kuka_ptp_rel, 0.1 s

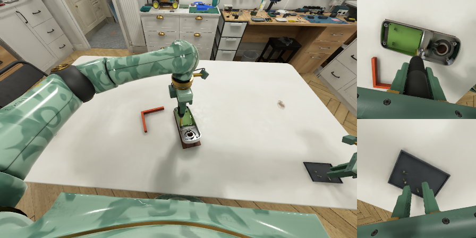R joints 42 101 -71 97 112 -60 152, 295 -597 807, -1 1 -100, 65 -76 -1, 22. L joints 88 14 -81 92 119 -119 44, 482 16 927, 1 0 -100, -96 -29 -1, 30. Torso joints 285. Base. Camera 159 5 1309, 57 4 -82, 7 -100 0

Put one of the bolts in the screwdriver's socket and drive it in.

L: PTP_REL {A1 0.02, A2 -0.20, A3 0.00, A4 -0.29, A5 -0.03, A6 0.01, A7 -0.09}
L: GRIP(14.7)
